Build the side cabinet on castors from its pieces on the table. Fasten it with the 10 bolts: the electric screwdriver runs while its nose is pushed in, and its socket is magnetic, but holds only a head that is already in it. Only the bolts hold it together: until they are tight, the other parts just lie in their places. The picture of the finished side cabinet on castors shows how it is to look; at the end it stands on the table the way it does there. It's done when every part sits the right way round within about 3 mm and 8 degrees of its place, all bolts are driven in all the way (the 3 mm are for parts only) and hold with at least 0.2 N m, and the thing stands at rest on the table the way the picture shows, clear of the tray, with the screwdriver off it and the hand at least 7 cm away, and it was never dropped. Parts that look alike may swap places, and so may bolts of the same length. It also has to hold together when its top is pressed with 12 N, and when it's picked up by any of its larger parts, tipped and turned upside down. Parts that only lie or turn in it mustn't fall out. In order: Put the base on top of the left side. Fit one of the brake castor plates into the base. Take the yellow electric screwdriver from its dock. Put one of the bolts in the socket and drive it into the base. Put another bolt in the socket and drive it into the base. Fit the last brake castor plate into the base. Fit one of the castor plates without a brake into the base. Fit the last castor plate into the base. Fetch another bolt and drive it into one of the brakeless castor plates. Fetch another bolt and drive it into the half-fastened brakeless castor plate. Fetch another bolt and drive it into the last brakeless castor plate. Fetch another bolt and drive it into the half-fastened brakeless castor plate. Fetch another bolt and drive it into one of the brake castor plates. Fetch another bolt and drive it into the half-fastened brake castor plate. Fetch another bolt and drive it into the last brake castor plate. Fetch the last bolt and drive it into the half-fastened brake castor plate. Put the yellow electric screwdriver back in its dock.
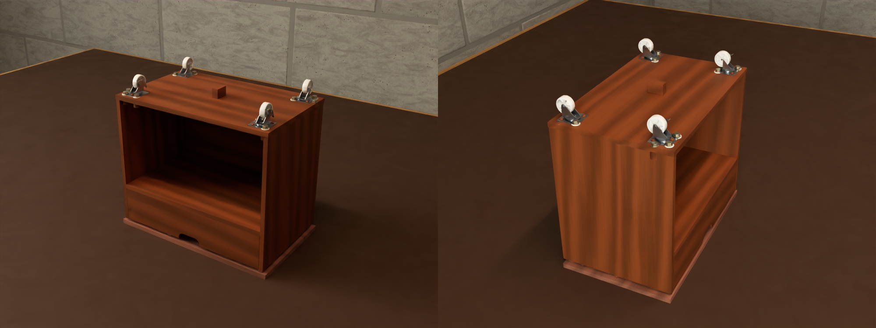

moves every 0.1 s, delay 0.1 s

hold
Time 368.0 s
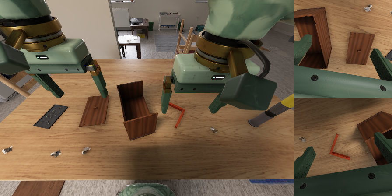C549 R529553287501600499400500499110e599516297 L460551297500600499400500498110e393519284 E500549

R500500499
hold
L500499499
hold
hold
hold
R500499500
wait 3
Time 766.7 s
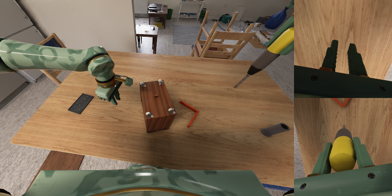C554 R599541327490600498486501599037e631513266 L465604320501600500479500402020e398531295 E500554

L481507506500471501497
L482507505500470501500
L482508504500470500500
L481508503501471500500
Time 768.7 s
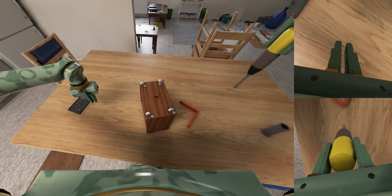C554 R599541327490600498486501599037e631513266 L426620331500600500595500531008e381546277 E500554

L481508506500471500500
L481507506500471500500
L482507506500471501500
L482508506500471501503
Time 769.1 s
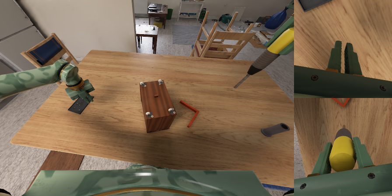C554 R599541327490600498486501599037e631513266 L418623333500600500574500567008e380549275 E500554

L482508506500471500503
L482508506500471500497e498502498
L482507505501471500500
L482506505501470500500
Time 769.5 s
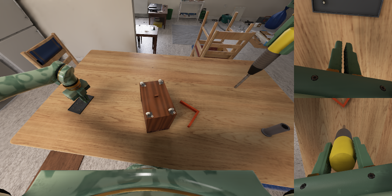C554 R599540327490600498486501599037e631513266 L411626336499600499540501592006e379550274 E500554

L482505504500470500500
L482506504500471500500
L482507505500471500500
L481508506500471500500
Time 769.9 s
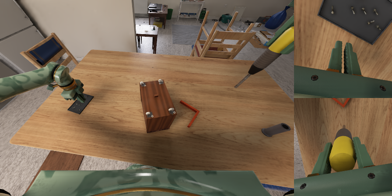C554 R599540327490600498486501599037e631513266 L402629337500600499492501600006e379553272 E500554

L481508505500471501500
L481508504500471501500
L482508503500472500500
L484509502500475500500
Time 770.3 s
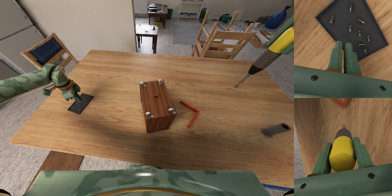C554 R599540327490600498486501599037e631513266 L395632339500600499457501590006e379554273 E500554

L488510501501482500500
L494511500501491500500
L498509500
L500505500
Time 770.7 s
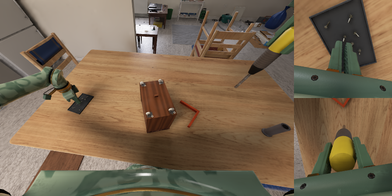C554 R599540327490600498486501599037e631513266 L391637339500600499438501578006e380557273 E500554

hold
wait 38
L500500499
L500503500500500501500
L500505501
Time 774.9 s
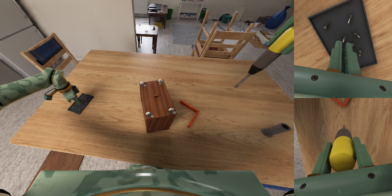C554 R599540327490600498486501599037e631513266 L391637339500600499438501579006e380558273 E500554

L500506501
L500505500
L500505500
L500505500
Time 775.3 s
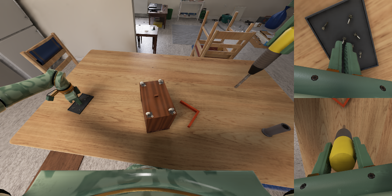C554 R599540327490600498486501599037e631513266 L391640340499600499438500579006e381559273 E500554

L500506500
L501506500
L501505500
L500504500
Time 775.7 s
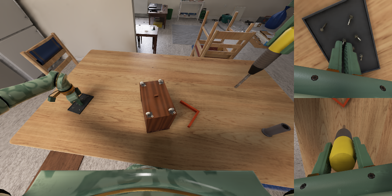C554 R599540327490600498486501599037e631513266 L392643340499600499438500579006e382560274 E500554

L500499499
hold
L499500500
hold
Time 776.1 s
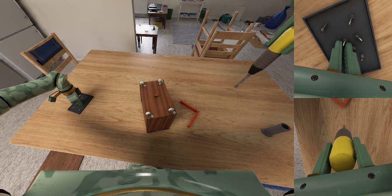C554 R599540327490600498486501599037e631513266 L392643340499600499438500579006e382560274 E500554

hold
hold
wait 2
L499500500500500500497
hold
